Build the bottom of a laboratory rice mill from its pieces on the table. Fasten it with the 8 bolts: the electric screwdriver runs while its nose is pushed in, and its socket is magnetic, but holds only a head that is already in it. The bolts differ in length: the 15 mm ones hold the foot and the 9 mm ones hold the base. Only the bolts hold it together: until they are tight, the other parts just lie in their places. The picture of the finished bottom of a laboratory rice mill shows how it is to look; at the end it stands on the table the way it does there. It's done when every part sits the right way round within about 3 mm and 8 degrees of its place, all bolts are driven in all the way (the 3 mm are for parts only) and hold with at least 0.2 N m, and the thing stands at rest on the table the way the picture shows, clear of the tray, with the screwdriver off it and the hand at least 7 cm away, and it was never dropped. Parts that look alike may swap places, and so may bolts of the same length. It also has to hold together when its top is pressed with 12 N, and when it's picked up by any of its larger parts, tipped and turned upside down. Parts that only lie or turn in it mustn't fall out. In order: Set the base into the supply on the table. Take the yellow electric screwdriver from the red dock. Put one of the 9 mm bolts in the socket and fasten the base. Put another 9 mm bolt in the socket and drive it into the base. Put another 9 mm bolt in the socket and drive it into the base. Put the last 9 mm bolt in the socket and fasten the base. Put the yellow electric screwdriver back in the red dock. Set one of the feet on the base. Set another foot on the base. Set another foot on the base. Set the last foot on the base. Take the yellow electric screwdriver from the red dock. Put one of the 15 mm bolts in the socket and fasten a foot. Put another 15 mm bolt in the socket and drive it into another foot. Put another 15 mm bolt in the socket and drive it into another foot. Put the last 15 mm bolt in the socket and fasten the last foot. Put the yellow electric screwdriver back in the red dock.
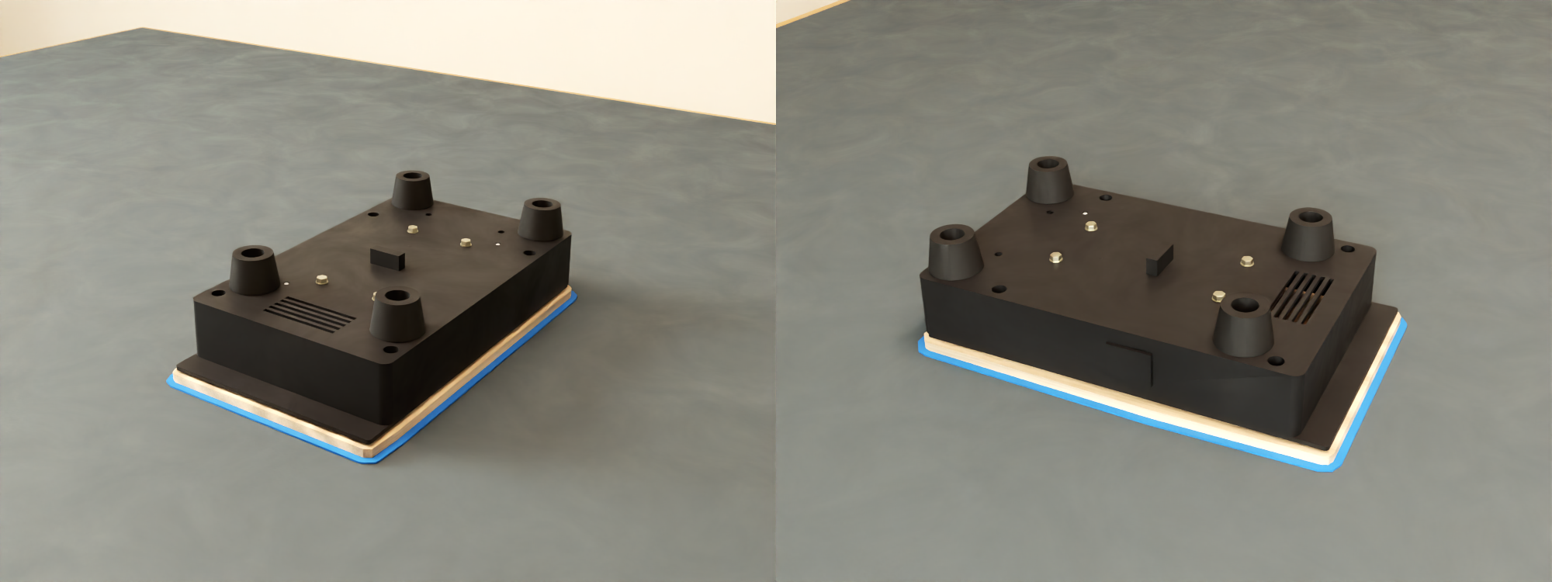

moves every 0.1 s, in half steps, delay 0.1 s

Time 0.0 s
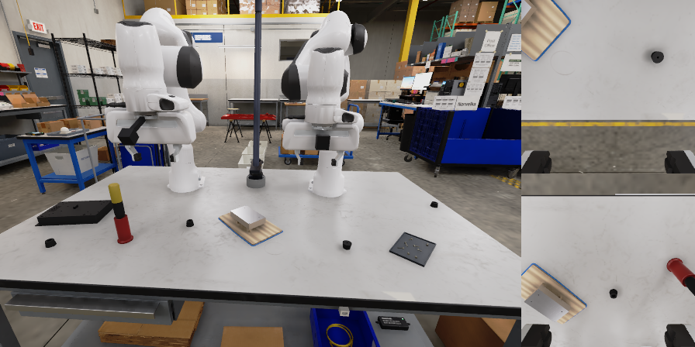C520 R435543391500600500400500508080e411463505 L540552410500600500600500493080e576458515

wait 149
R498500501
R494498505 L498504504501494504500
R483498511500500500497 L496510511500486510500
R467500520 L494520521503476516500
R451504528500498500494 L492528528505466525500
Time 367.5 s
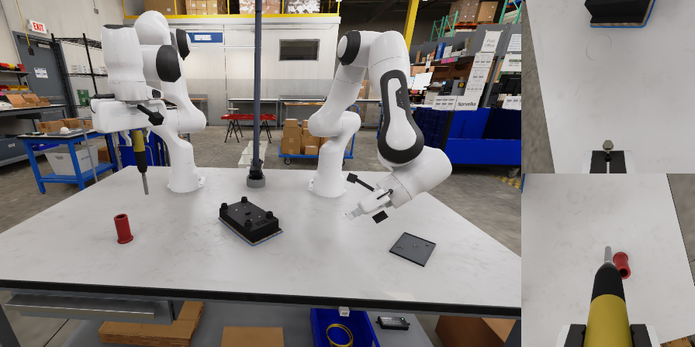C520 R415539418500600500449500414030e400457534 L562592404420560506539543581002e595470478

R607494484500524500500 L388506494549478543500
R607500484499524498500 L391508497547482541500
R607502484499524498500 L407510497542486535500
R607502484499524498500 L425510500536490530500
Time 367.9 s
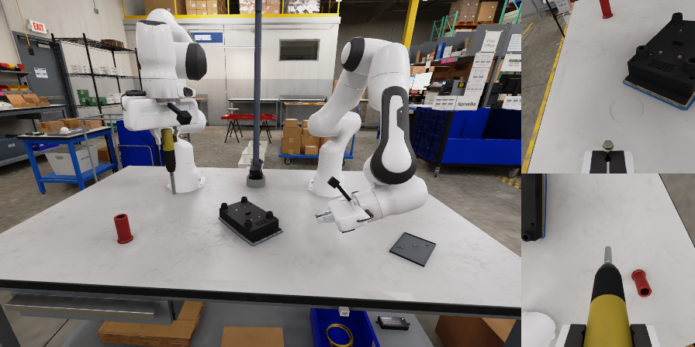C520 R438538415499600500434500425030e405457527 L538592403405531508515519597002e596478467

R603502487500524500500 L449508501525494521500
R601502487500524500500 L466506502517496514500
R603502487499524498500 L483504501509498508500
R608502486499524498500
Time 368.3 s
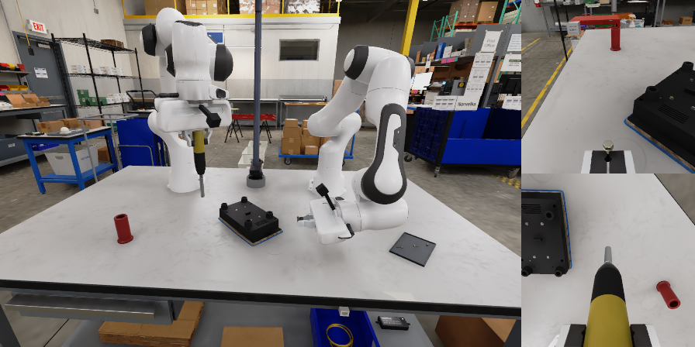C520 R459539412499600500421499439030e412459519 L526593402401514508508502600002e596485460

R609504490500524500500
R606506493502524499500
R604508491499524498500
R603508490499524498500
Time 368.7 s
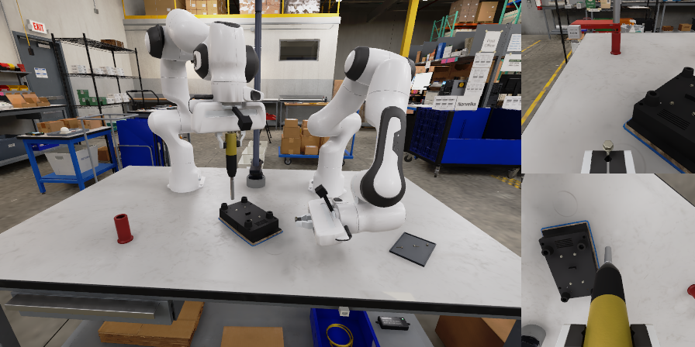C520 R482540409500600500411500455030e420462509 L525594403401512508508500600002e596486460

R605510488499524498500e555532460
R605510486499524498500
R602512483500522500500
R597512482500522500500
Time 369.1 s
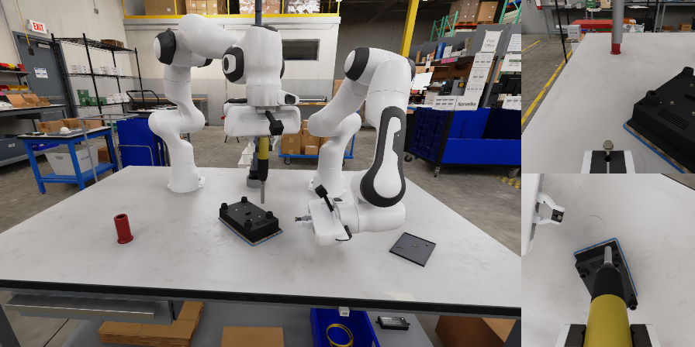C520 R504542407500600500404500473030e431469500 L526594403401513508508500600002e596486460

R582512486499520498500
R566510489499516498500
R545506491499510498500
R530504496500506500500
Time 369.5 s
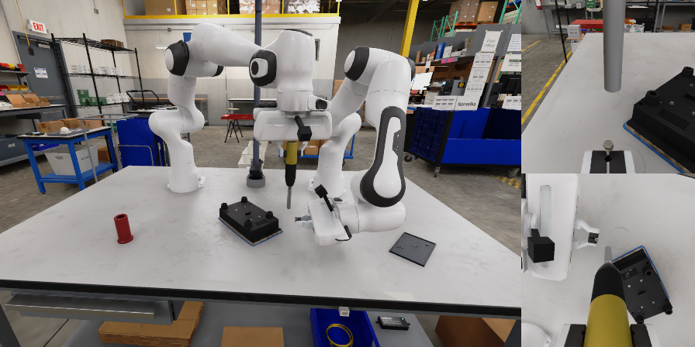C520 R522544404500600500401500487030e442479493 L525594403401513508508500600002e596486460

R516498497499504498500
hold
hold
hold
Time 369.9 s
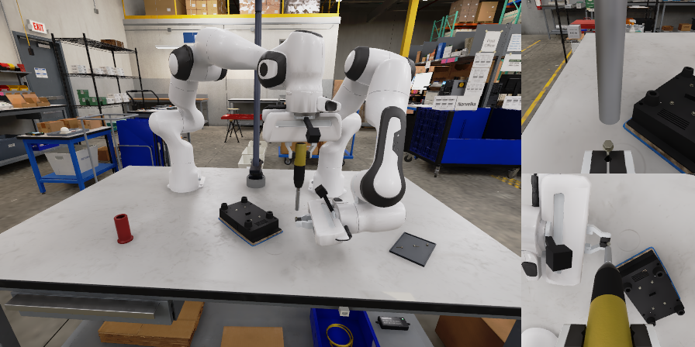C520 R526545403500600500400500490030e445482491 L526594403401513508508500600002e596486460

R500498500
L500500500
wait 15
R500502500
R497508500
R496514501
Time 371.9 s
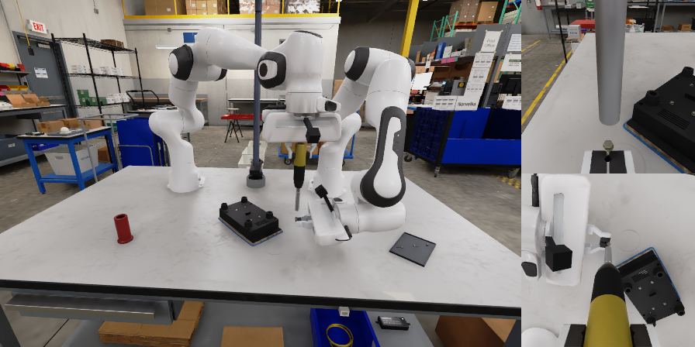C520 R526545403500600500400500490030e444482491 L526594403401513508508500600002e596486460

R497518500
R500516500
R500514500
R500508500
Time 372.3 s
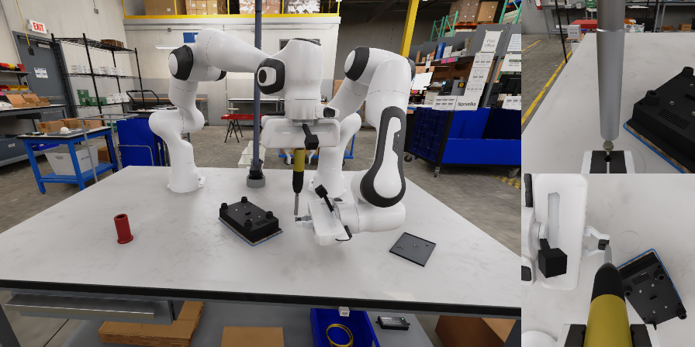C520 R525549403500600500400500490030e444482491 L526594403401513508508500600002e596486460

R500506500
R502504499
R500504500
R500502500500484500500
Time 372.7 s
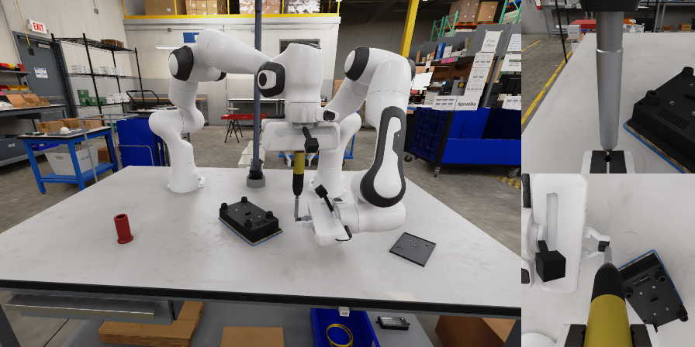C520 R526551403500600500400500490030e445482491 L526594403401513508508500600002e596486460

R499500498500448500500 L500498500
R499500498500416500500
R497498500500404500500
R498498501500402500500
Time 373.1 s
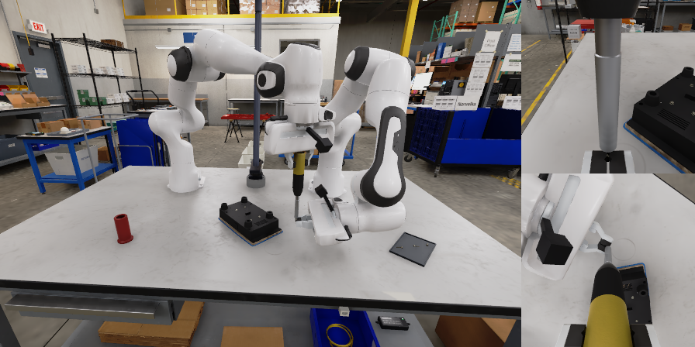C520 R525551403501600500414501449030e444482490 L526594403401513508508500600001e596486460

R500498500500404500500
R500498500501404502500
R500498500501404502500
R500500500502418499500
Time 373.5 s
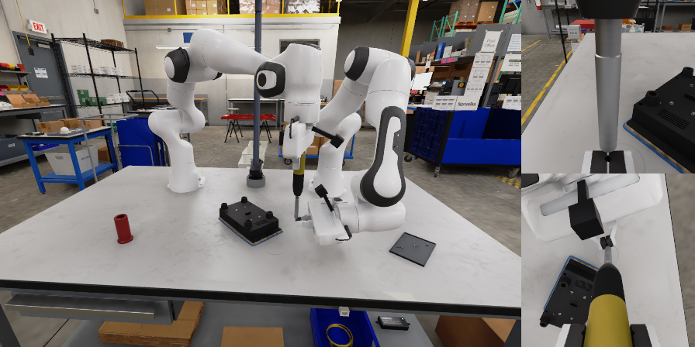C520 R526551403500600500470499405030e442482488 L525594403401513508508500600002e596486460

R500500500502456499500
R501500502503502500500
R501500502501552502500
R500498500502586499500
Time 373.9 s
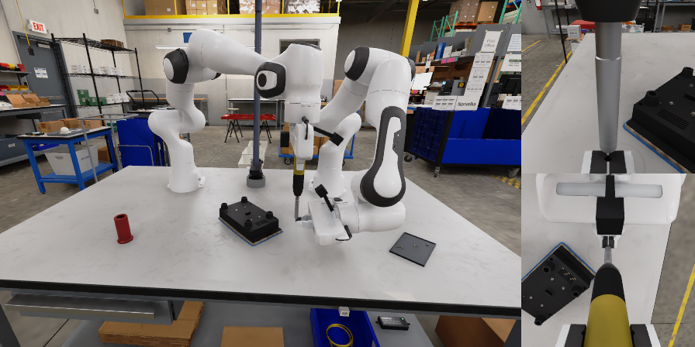C520 R526551403500600500489500401030e441483487 L526594403401513508508500600002e596486460

R500498500502598499500
R500498500502598499500
R501498502500596500500
R501498502500596500500
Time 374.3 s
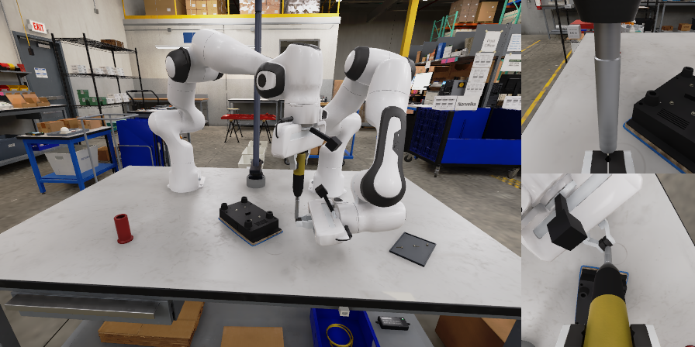C520 R525551403501600500426500432030e442482488 L526594403401513508508500600001e596486460

R500498500501594502500
R500500500501580502500
R500500500500544500500
hold
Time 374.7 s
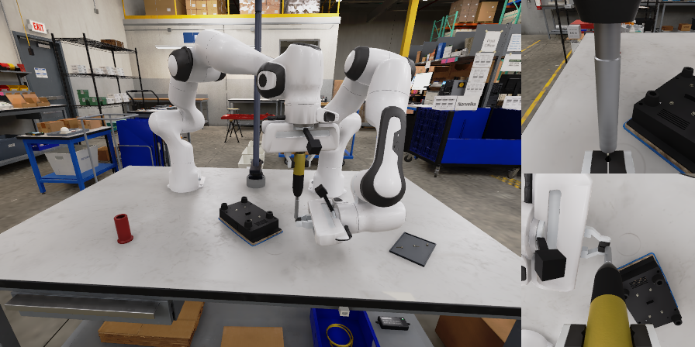C520 R526551403500600500401500488030e444482490 L526594403401513508508500600001e596486460

R500500500
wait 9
L500500500500500500514
L500500500500500500507
hold
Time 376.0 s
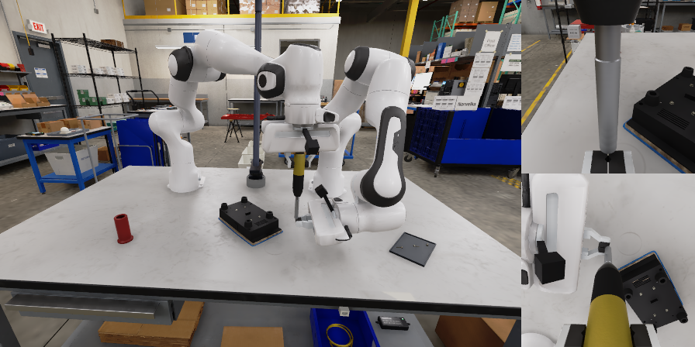C520 R526551403501600500401501489030e444482490 L526594403401513508508500600001e596486460

hold
R501498502500502500500
R501496502
R498492501
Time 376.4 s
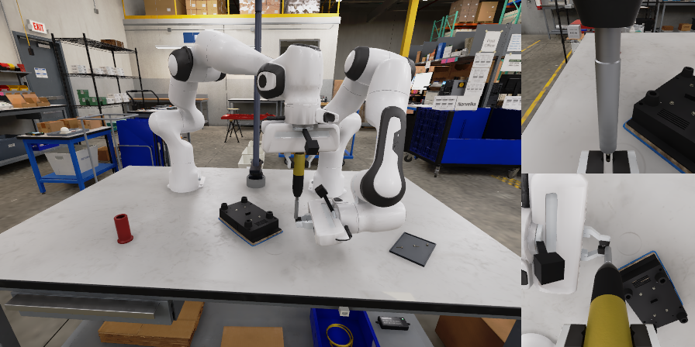C520 R526552403500600500401500490030e444482490 L526594403401513508508500600006e596486460

R497486500
R498480501
R496476508
R490470516 L501500502
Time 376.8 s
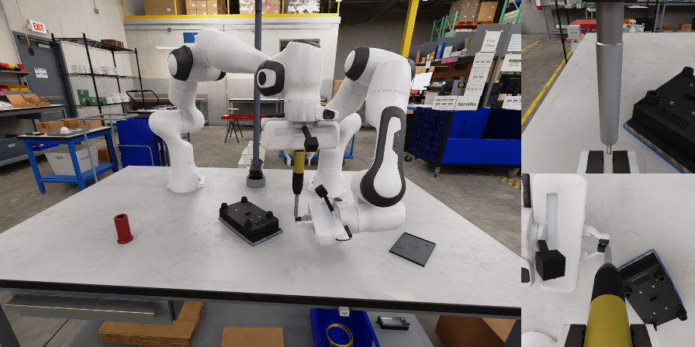C520 R525549403500600500400500490030e444482490 L526594403401513508508500600006e596486460

R480470532 L506498501
R470474548 L511496501
R462486568 L517492499500502500500
R460498580 L523488499
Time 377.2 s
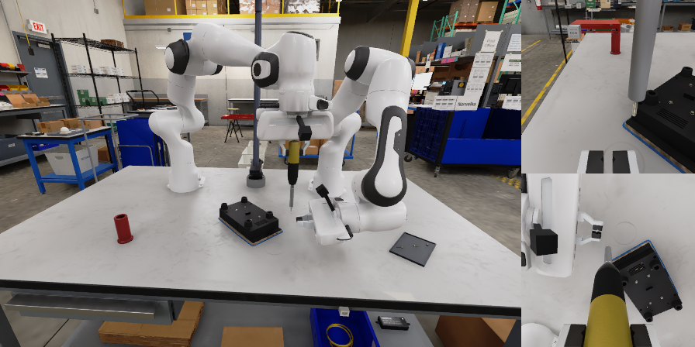C520 R521544409501600500400501490030e439475496 L527593403401513508508500600006e597485460

R459512586 L530484499500502500500
R461524584 L533486499500504500500
R467540579 L530488499
R473552571 L526490500
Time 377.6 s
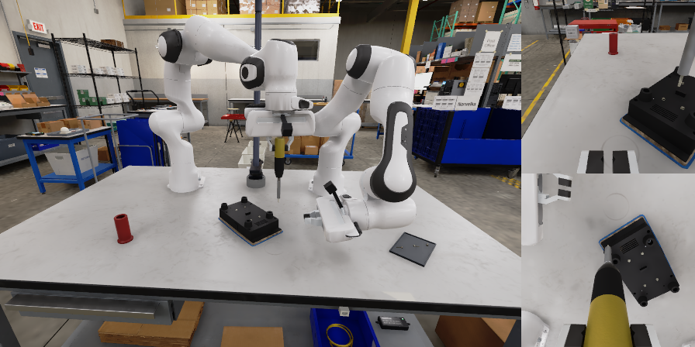C520 R513546427501600499400501490030e430465509 L533590403401513509510500600006e598484462

R479558556 L520492499500502500500
R484554540 L513494497
R489542522
R498528510
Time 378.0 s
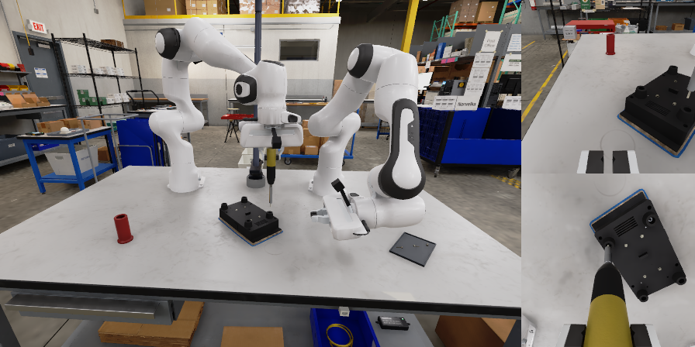C520 R508558439501600500400501490030e426462514 L537589402401513511511500599006e600483463

R500514503 L500500500
hold
hold
hold
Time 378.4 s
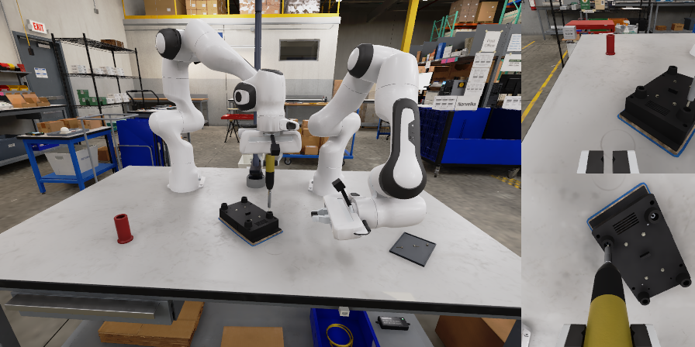C520 R508562440501600500400501490030e427463513 L537589402401513511511500599006e600483463

hold
hold
hold
hold
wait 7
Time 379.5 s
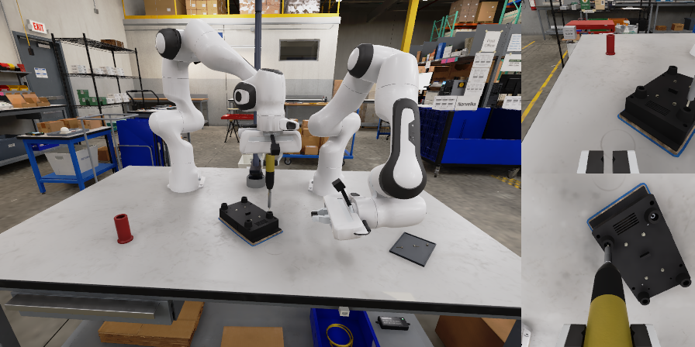C520 R508562440501600500400501490030e427463514 L537589402401513511511500599006e600483463

hold
hold
hold
hold
hold
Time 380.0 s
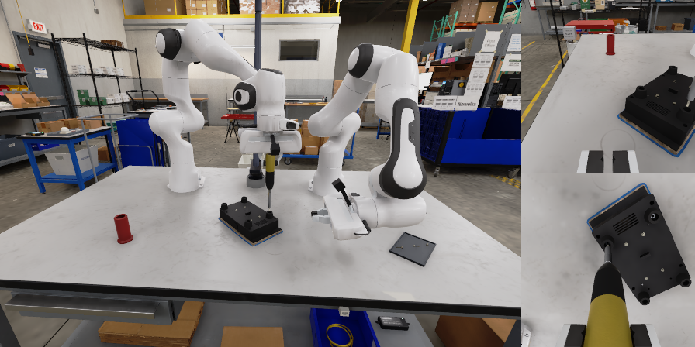C520 R508562440501600500400501490030e427463514 L537589402401513511511500599006e600483463

R500502500
R501506502
R501508502
R501508502
R500510500
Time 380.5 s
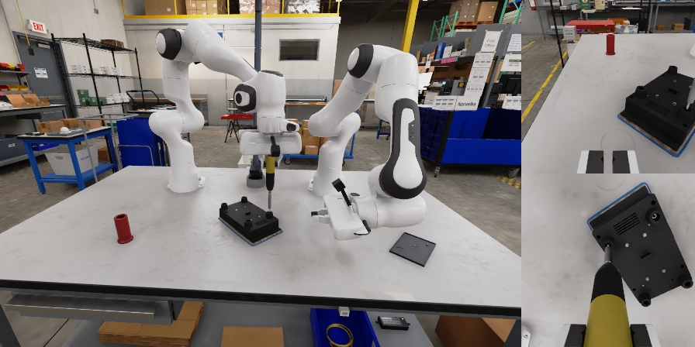C520 R508563440501600500400501490030e427463513 L537589402401513511511500599006e600483463

R500512500
R500512500
R500512500
R500512500
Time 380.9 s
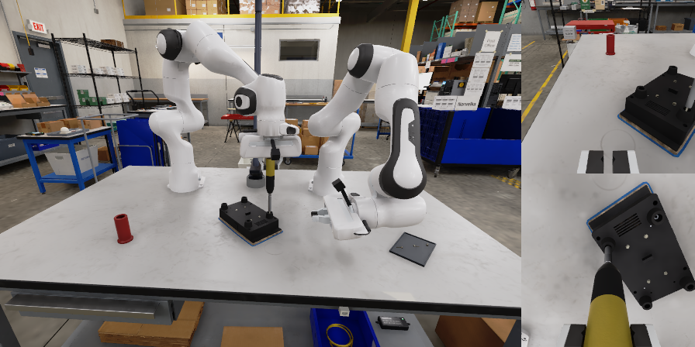C520 R508566440501600500400501490030e428463512 L537589402401513511511500599006e600483463

R500514500
R500512500
R500512500
R500508500
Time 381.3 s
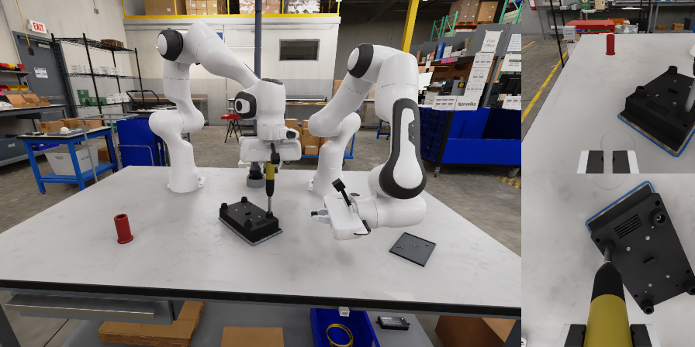C520 R508569440501600500400501490030e429464511 L537589402401513511511500599006e600483463

R500510500
R500510500
R498510501
R498510501
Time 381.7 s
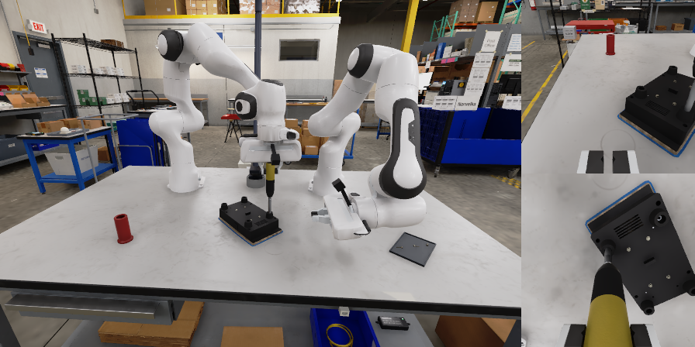C520 R508570440500600500400500490030e429464511 L537589402401513511511500599006e600483463

hold
hold
hold
hold
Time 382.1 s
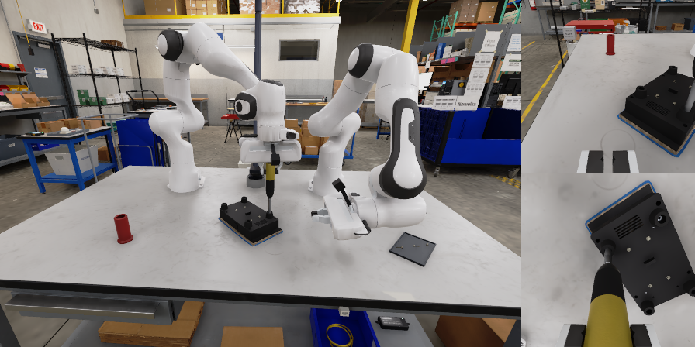C520 R508570440500600500400500490030e429464511 L537589402401513511511500599006e600483463

hold
R500510500
R500512500
hold
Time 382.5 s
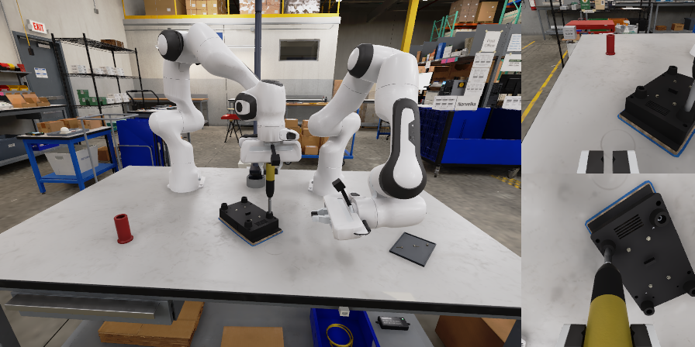C520 R508570440500600500400500490030e429464511 L537589402401513511511500599006e600483463

hold
R498510501
R498512501
hold
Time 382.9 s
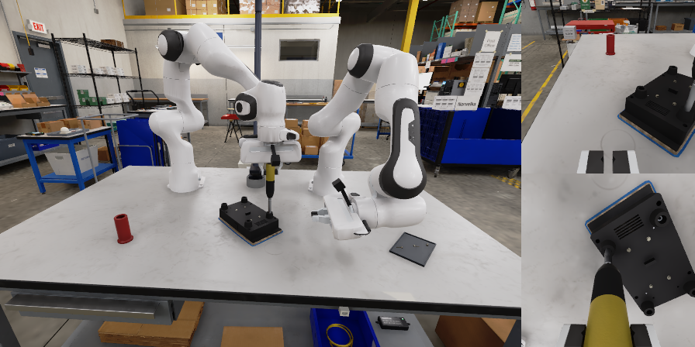C520 R508570440500600500400500490030e430464511 L537589402401513511511500599006e600483463

hold
hold
R498512501
hold
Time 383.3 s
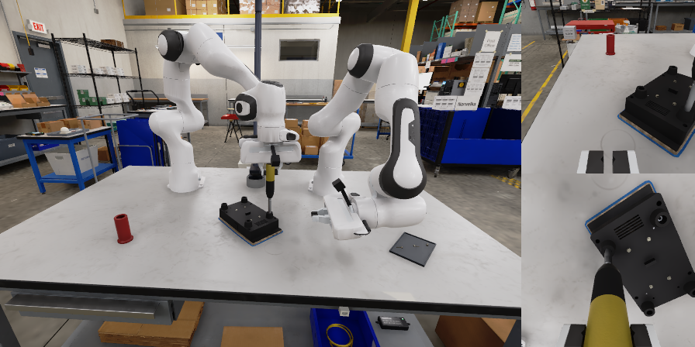C520 R508571440500600500400500490030e430464510 L537589402401513511511500599006e600483463

hold
hold
R500512500
hold
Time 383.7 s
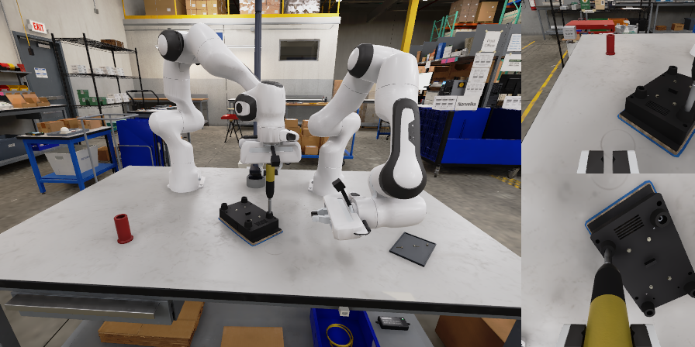C520 R508571440500600500400500490030e430464510 L537589402401513511511500599006e600483463

hold
hold
hold
R498512501
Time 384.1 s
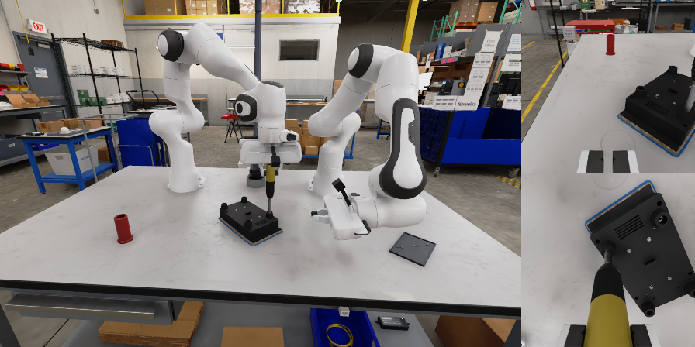C520 R509571440500600501400500490030e430465510 L537589402401513511511500599006e600483463

hold
hold
hold
hold
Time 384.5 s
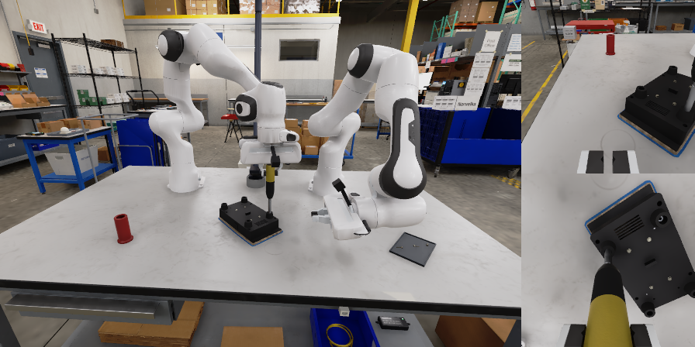C520 R508571440500600500400500490030e430465510 L537589402401513511511500599006e600483463

hold
hold
R498512501
hold
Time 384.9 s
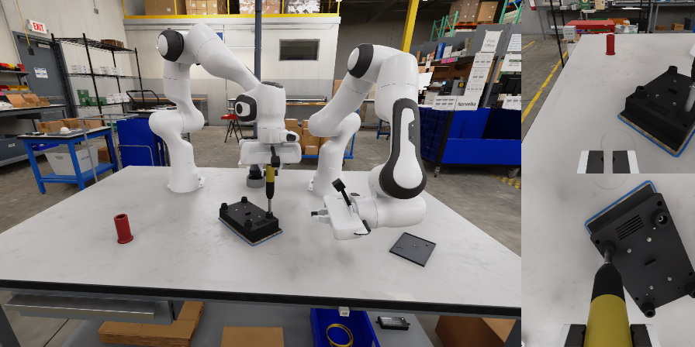C520 R508571440500600500400500490030e430465510 L537589402401513511511500599006e600483463

hold
hold
hold
R498512501
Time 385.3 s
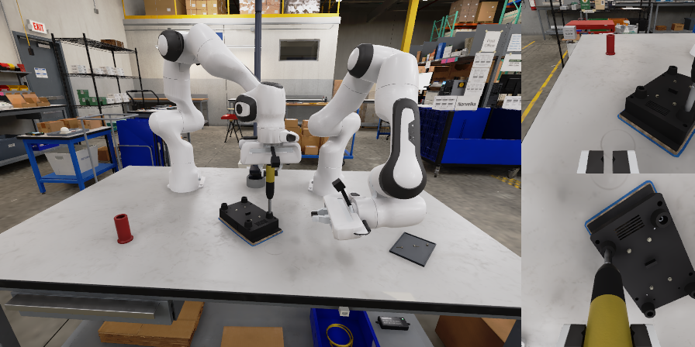C520 R508572440500600500400500490030e430465510 L537589402401513511511500599006e600483463

hold
hold
L508500501500500497500
L518498500499500493500
